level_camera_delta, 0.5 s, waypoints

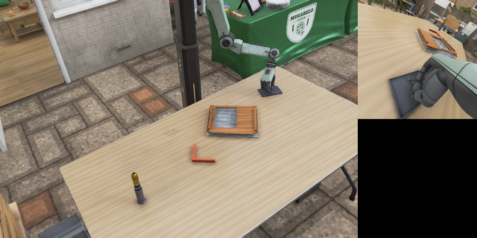R 527 1320 1878, 12 99 -12, -64 -2 -77, 1, tips 22 42 129, 24 71 131, 8 52 90, -14 48 80. Base. Camera 1331, -6 63 78, 100 10 0

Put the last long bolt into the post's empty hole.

R513510490500500500501t500500500i500500500m500500500r500500500 B500500500
